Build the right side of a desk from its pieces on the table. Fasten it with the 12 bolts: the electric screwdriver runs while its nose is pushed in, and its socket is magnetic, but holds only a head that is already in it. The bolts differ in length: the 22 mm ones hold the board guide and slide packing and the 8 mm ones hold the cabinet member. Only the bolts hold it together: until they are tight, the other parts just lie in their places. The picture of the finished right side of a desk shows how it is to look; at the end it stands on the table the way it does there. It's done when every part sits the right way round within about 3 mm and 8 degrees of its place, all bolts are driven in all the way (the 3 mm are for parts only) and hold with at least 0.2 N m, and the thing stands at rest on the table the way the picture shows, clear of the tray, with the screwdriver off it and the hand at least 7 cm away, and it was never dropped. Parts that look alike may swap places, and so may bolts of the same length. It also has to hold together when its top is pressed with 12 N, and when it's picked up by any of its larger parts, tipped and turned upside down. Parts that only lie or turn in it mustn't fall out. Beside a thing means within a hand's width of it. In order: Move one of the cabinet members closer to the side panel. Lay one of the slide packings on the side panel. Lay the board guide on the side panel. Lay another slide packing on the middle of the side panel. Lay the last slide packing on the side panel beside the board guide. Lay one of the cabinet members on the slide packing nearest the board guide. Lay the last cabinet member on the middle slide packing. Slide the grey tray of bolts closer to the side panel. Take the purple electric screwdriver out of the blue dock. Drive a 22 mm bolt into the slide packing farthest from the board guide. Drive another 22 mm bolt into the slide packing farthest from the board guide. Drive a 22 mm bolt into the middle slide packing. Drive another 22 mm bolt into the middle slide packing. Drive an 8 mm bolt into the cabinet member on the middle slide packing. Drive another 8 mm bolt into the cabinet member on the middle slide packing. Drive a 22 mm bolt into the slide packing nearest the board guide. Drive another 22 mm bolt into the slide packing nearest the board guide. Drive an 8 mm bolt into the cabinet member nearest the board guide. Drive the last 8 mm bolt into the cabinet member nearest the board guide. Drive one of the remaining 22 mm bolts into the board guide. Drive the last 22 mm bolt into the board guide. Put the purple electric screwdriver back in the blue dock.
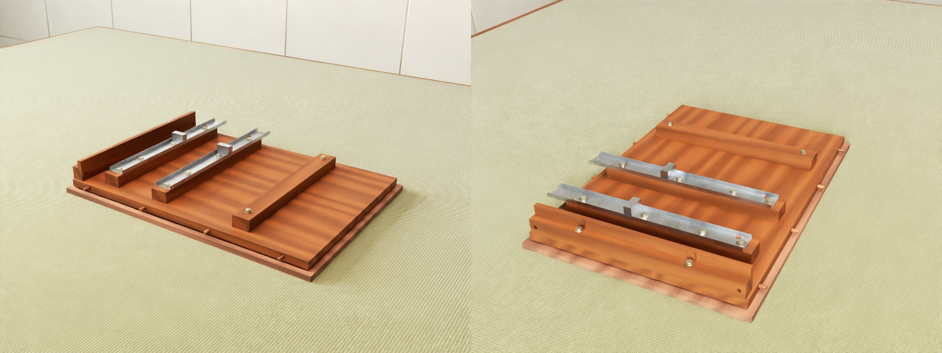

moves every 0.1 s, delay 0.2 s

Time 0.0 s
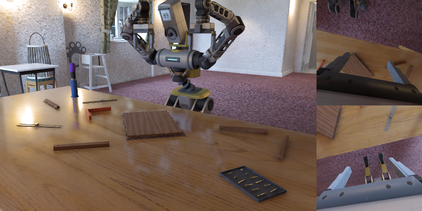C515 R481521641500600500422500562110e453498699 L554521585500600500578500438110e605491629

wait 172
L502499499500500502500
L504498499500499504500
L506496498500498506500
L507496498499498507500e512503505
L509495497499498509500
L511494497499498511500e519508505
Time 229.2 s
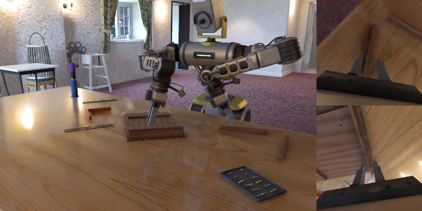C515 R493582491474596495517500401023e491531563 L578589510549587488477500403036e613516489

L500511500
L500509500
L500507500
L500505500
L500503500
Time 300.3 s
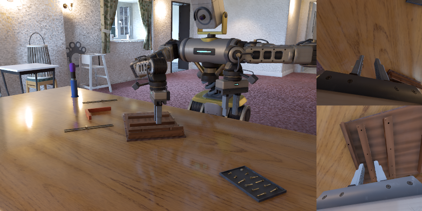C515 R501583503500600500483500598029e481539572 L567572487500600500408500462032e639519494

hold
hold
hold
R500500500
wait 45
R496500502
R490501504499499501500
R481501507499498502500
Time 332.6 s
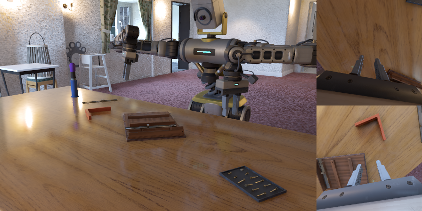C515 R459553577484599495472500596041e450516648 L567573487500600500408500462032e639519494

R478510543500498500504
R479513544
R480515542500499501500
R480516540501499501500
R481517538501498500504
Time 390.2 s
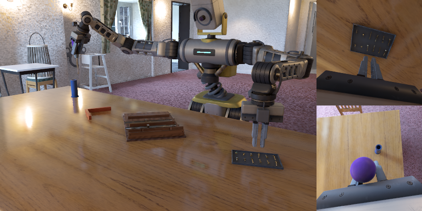C515 R385528640458589521543499590029e457518665 L576582437500600500597500475011e625528490

R529496459499491498500e498496495
R530497458500491498500e499492496
R532497459499491498500e499488496
R533497459499491498500e499487494
R533497460499491498500
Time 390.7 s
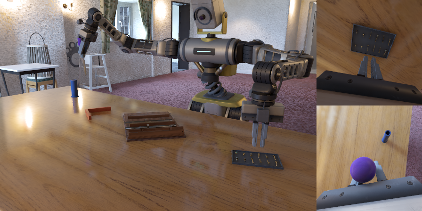C515 R401526618458590513528499596029e456515663 L576582437499600500597501475011e626527490

R534497460499491499500e498488489
R536498461499491499500
R536497462499491499500
R536499461499491498500
R534501463499491499500e496487482
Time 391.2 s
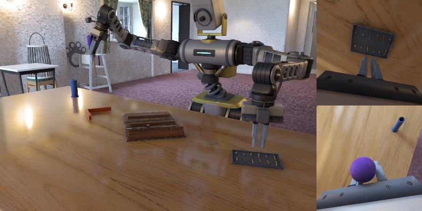C515 R420525597458591505511499599029e454509657 L576582437499600500597501475011e626529490

R533500464499491499500
R534501464499491499500
R535503462500491500500e499483477
R536504463500491500500
R536503464499491500500e501484473
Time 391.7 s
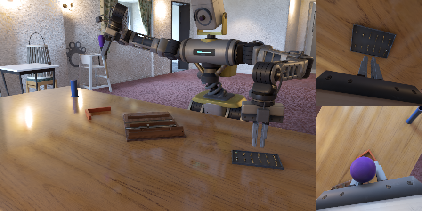C515 R439526577459591498494500600029e452502645 L576582437500600500597500475011e626528490

R537503465499491500500
R539502466499491500500e506480472
R539503467499491500500
R538503468499491501500e508484469
R538505468499491501500
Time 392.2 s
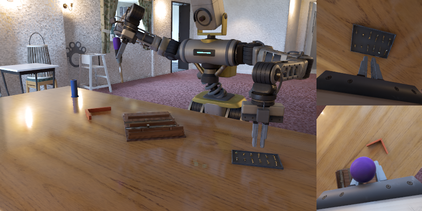C515 R460528558459591490478501597029e455492629 L576582437499600500597500475011e626529490

R539506470499491501500
R539506471499491500500e512491466
R538505471499491501500
R539504473499492501500
R540504474499492501500
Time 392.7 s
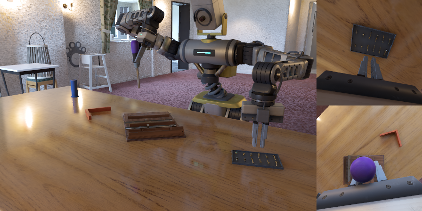C515 R481531542460590482461501592029e461487610 L576582437499600500597500475011e626529490

R541506473499491501500e521493466
R542508472499491501500
R542508472499492502500
R541508473499492502500
R541508475499491502500
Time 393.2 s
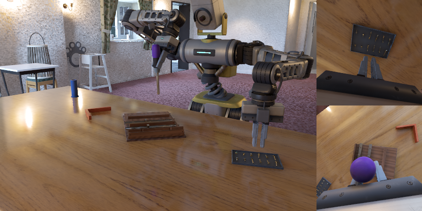C515 R503535527461589475448501585029e473484591 L576582437499600500597500475011e626528490

R540508477499491502500e529500473
R536508480499493502500
R531507484499494501500
R523504489499495501500
R516501494
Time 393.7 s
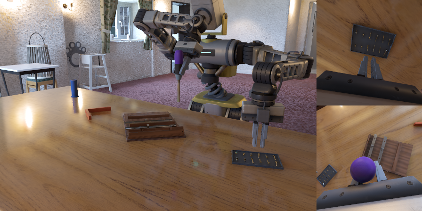C515 R524540515462587468436500577029e488485576 L576582437499600500597501475011e626528490

R508500497
R502499499500499500500
hold
hold
hold
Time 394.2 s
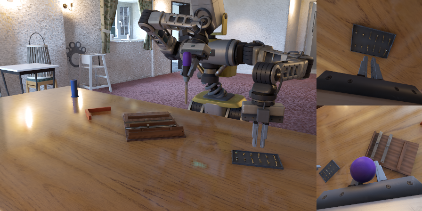C515 R528540513463587467433500575029e491486574 L576582437499600500597501475011e626528490

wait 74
L500500500500503500500
L501501501500508500500
L501501501500515500500
L501502501500522500500
L502502503500529500500e504497501
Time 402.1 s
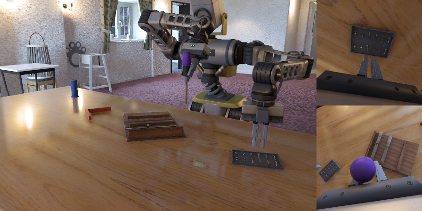C515 R528540513462587467434500575029e491486574 L576582438499600500593501463011e626529490

L502503504499533500500
L502503504499535500500
L502504503500536500500
L502502502500536500500
L502502502500536500500
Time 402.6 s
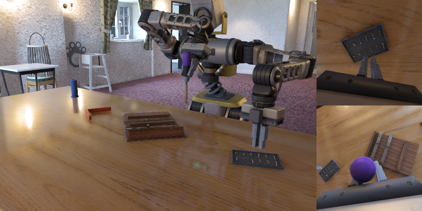C515 R528540513462587467433500575029e491485574 L577584439500600499554500416011e628528491

L502503503500536500500
L502503503500536500500
L503503502500536500500e503498500
L503503502500536500500
L502502503500536500500
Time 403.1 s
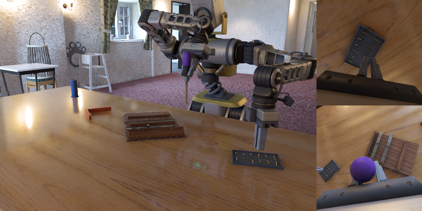C515 R528540513462587467433500575029e491486574 L579585441499600500489500401011e630529492

L501502503500536500500
L502503503500536500500
L502503503500535500500
L502503503500535500500
L502503503500536500500e503498501
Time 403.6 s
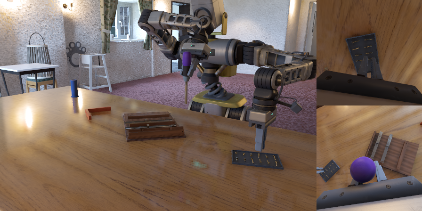C515 R528540513462587467434500575029e491486574 L580587442499600500429500430011e632529492

L502502503500536500500
L502502503500536500500
L503503503500535500500
L503503504500533500500
L503503503500528500500
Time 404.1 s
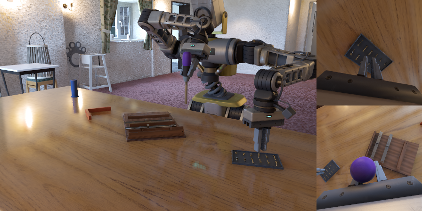C515 R528540513462587467434500575029e491485574 L581588444500600500400500490011e634529493

L502504502500521500500
L500504501500513500500
L499503500500507500500
L500502500
hold
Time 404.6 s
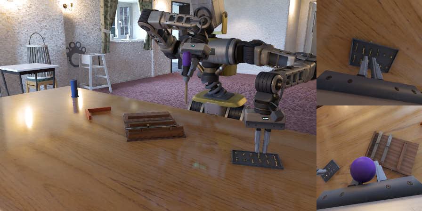C515 R528540513462587467434500575029e491485574 L582590445500600500403500525011e635530493

hold
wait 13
L499500499
L499502498
L499504496
L499505495
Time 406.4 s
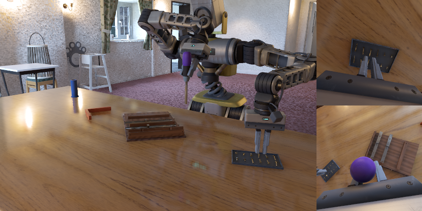C515 R528540513462587467434500575029e491485574 L581591444500600500403500525011e634530493

L499505495
L499505496
L499506498
L500505499
L501504499
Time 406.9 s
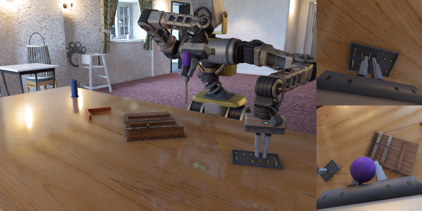C515 R528540513462587467434500575029e491485574 L581593442500600500403500525011e632531492

L500504500
L500503501
L500503501
L501503500
hold
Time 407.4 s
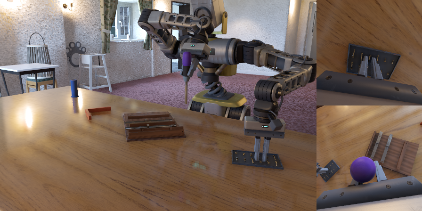C515 R528540513462587467434500575029e491485574 L581595442500600500403500525011e632532492

L500502500
L500502500
hold
L500501499
hold
